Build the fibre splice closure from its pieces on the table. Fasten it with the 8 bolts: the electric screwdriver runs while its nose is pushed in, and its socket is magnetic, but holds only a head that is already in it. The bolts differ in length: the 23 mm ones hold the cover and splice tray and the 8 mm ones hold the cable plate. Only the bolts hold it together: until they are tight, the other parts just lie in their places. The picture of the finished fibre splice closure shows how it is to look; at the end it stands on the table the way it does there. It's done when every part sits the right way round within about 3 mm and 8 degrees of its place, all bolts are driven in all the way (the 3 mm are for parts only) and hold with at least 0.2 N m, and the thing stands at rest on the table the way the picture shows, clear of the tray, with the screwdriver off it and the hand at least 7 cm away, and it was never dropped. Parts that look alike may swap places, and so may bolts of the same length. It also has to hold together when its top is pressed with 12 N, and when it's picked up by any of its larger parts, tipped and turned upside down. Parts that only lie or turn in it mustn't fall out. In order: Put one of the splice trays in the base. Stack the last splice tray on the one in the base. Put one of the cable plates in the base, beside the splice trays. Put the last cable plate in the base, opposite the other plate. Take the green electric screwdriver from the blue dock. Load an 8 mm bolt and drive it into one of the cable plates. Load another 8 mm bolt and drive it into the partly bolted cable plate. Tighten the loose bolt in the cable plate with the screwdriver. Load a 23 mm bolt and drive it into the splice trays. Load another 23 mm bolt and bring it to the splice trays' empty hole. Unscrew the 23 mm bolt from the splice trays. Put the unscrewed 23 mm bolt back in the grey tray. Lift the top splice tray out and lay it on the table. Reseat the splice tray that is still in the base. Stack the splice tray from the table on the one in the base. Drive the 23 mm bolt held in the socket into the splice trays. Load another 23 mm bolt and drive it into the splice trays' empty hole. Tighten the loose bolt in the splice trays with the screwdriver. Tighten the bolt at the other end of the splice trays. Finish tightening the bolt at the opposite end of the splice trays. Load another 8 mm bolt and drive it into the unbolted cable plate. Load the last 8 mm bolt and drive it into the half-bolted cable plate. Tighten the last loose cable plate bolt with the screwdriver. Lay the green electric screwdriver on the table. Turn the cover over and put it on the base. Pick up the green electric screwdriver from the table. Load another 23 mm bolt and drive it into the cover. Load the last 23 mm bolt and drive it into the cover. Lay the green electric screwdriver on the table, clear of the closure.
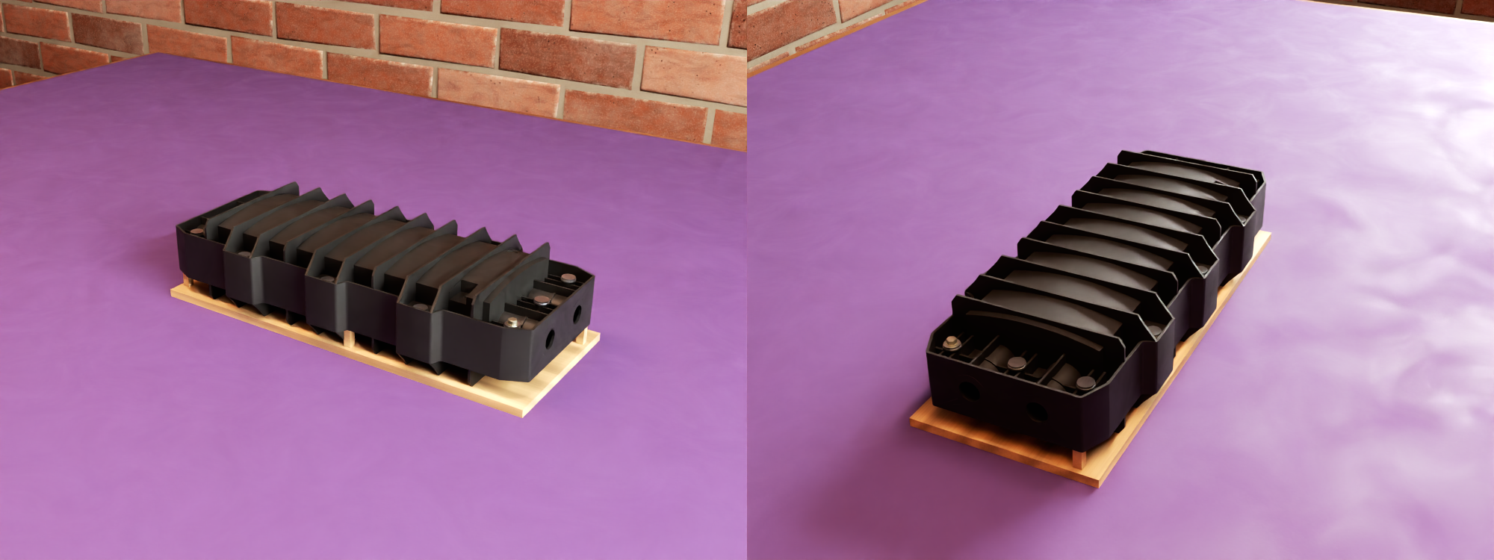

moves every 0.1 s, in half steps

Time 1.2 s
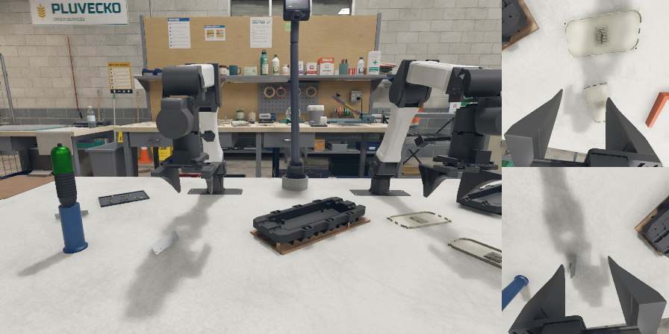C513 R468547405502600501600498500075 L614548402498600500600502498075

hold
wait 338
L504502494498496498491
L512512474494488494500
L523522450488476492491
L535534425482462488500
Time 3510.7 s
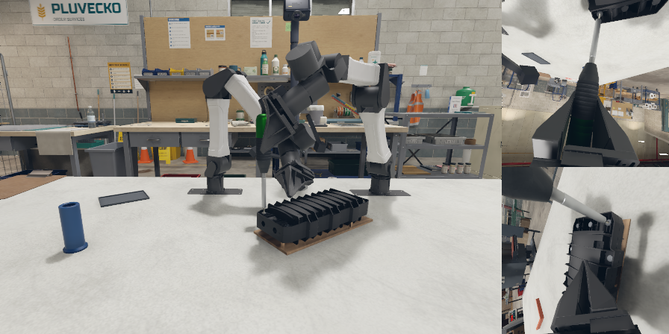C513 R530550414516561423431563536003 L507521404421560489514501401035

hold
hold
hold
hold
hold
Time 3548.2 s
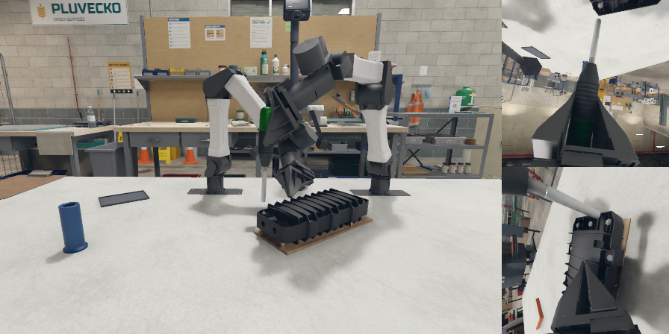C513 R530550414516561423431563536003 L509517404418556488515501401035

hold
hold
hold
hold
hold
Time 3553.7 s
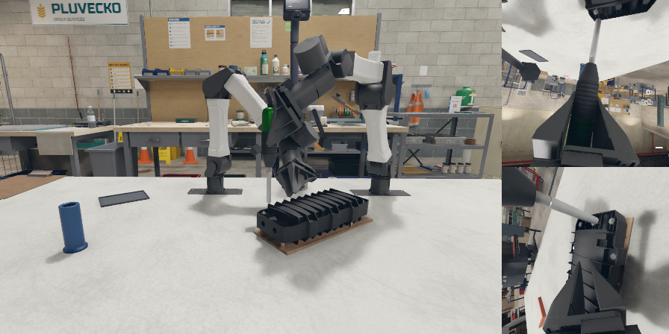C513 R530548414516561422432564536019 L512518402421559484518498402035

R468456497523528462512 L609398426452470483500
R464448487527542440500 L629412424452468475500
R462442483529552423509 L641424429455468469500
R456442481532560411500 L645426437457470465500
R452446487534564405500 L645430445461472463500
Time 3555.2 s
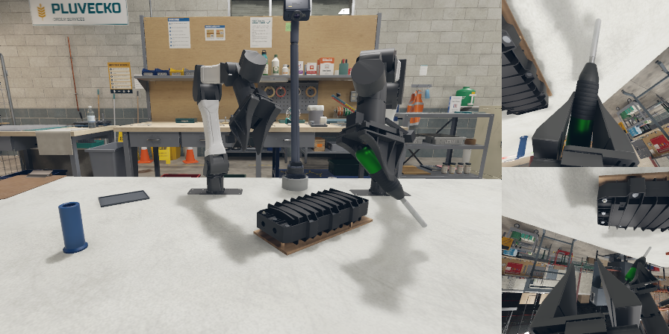C513 R503517407528560425579530554040 L573535382492592462536467413035

R471422529515538434500 L642564517529492439500
R476436526509528450500 L644558523531494437500
R484454520505516468500 L645552531535496435500
R492468518500508482500 L647546537539498435500
R498478514 L651538543543500433500
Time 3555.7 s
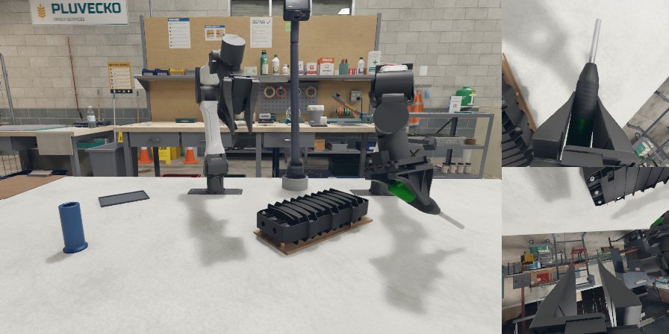C513 R497508408529554421592506539040 L594547386521596480532474409035

R500480512 L655530549547502433500
L653522555551506433500
L649514557555508435500
L639512555555510441500
L625514548551510447500
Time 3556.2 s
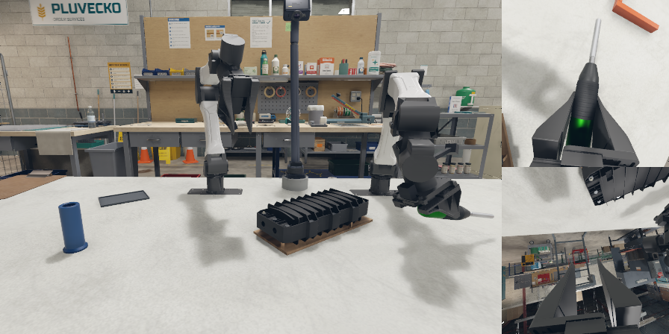C513 R497508408530554421592505538040 L615555393546589502529487405035

L601524534539508459500
L578534519
L552540509516506476500
L532542503
L518540500504506488500
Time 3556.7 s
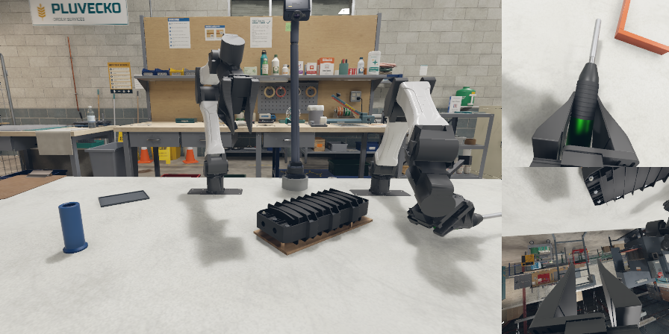C513 R497508408530554421592505538040 L628563399559579518528501404035

L512532502504504490500
L512522502
L512516500
L512512502506504490500
L512512504
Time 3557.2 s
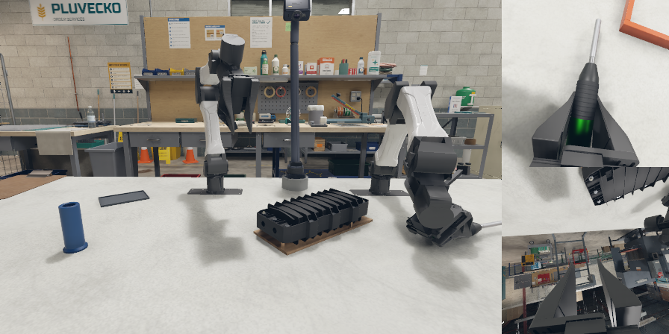C513 R497508408530554421592505538040 L628568399559579518528501404035

L508516506506502492500
L504522506506502496500
L502530506506500500500
L498536506504500502500
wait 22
L498532504
L498516502502500500500
L498500498498500500514
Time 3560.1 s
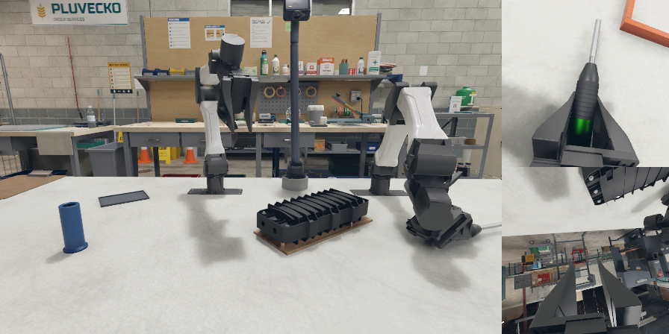C513 R497507408530554421592505538040 L628569399559579518528501404035

L498498498498500500504
hold
hold
hold
hold
hold
L498500500
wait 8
L498500500500500502511
hold
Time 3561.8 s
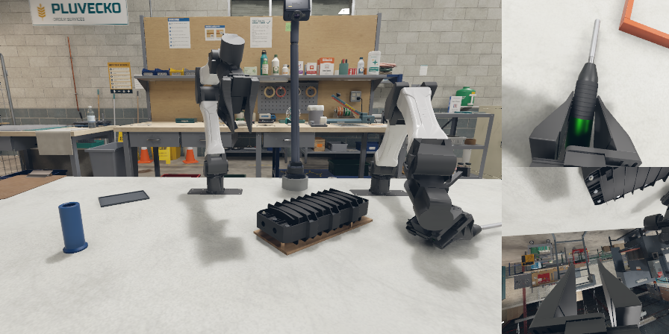C513 R497507408530554421592505538040 L628569398559579517528500404041

hold
R500484510500500496500
L498500500500500502514
hold
hold
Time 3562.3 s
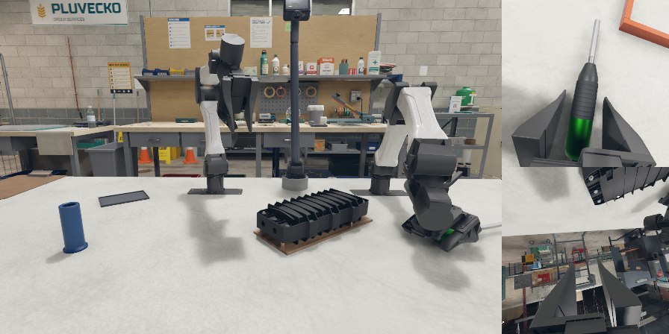C513 R497507408530554421592505538040 L628569398559579517528500404064

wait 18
R500484510
hold
hold
hold
hold
hold
hold
L498490500500498502500
L496472502498498504500
L496454504500496504500
L498438508
L498418506496498502500
L500400502490500498500
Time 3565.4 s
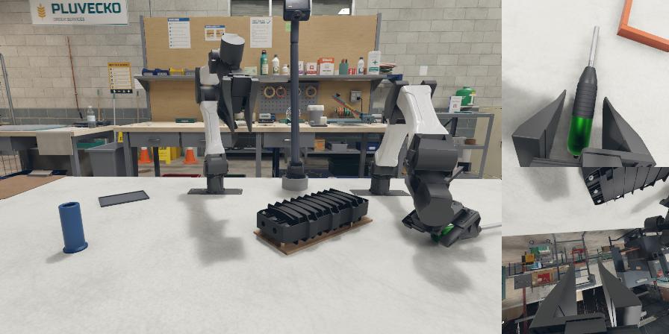C513 R497507409530554421592505538040 L628565399559578519528502404064

L500388498482500496500
L500384492476500496500
L500392494474500496500
L500412502
L500434508484502496500
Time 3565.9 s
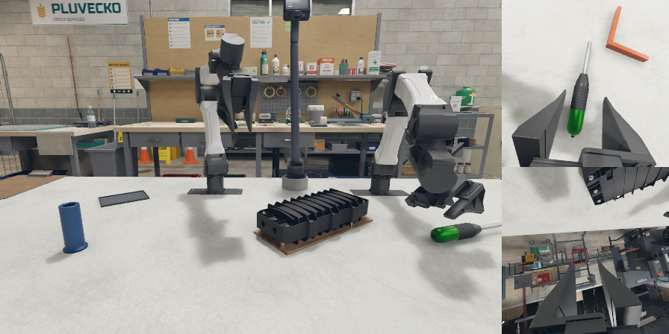C513 R497507409530554421592505538040 L628551398559580511528493404064

hold
hold
hold
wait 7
L500484506490492502500
L494498508478478512500
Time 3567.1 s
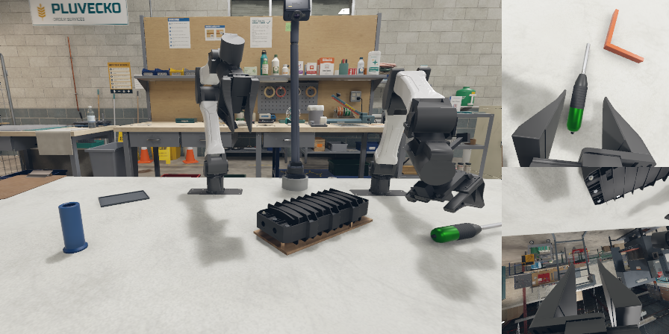C513 R497507408530554421592505538040 L628549399559580510528491404064

L492506512466460521500
L490510516453442531500
L494508518443426539500
L496506518437412543500
L494502514435406547500
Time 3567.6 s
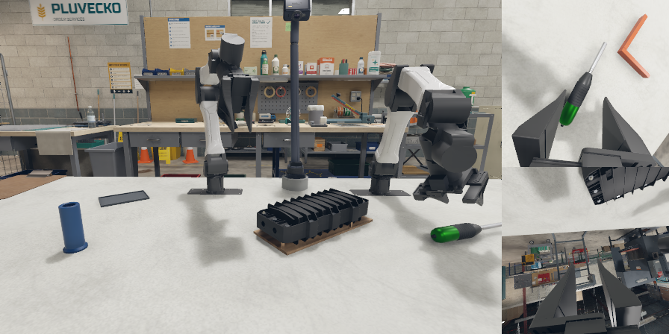C513 R497507408530554421592505538040 L629551402544589507560477423064

L488498510437402547500
L482494506439402549500
L478490500441402549500
L478484494443404551500
L478476488445406551500
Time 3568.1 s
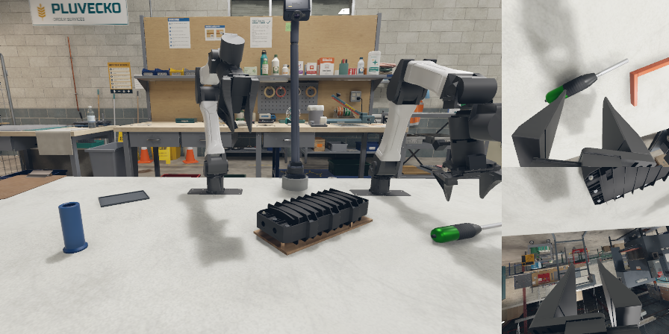C513 R497507408530554421592505538040 L630550404521598495594479474064

L482472484449414547500
L486468486453424541500
L492470490463442533500
L498476496474460524500
L500482498482476516500
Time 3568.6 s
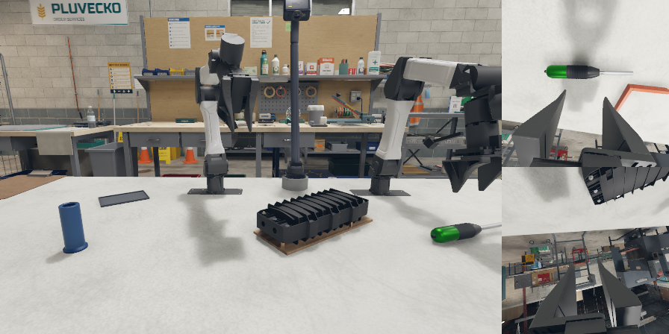C513 R497507408530554421592505538040 L631545403508598480599495514064

hold
hold
hold
hold
L494492496492496504500
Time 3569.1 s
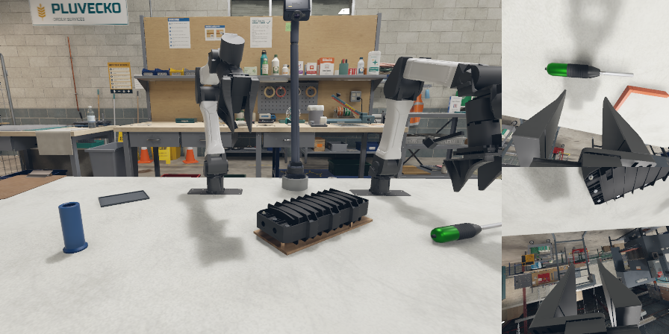C513 R497507408530554421592505538040 L631545404506598479599497517064

hold
hold
L496492498
hold
hold
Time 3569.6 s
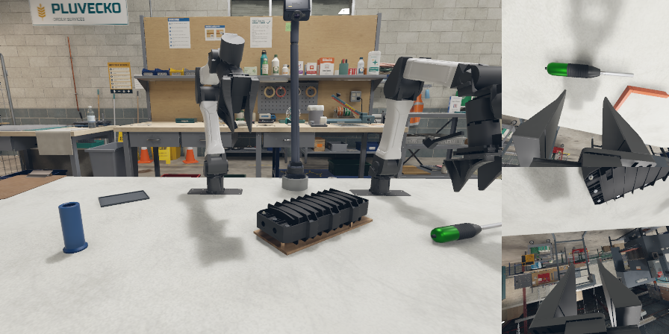C513 R497507408530554421592505538040 L631545403506598479598497517064

done
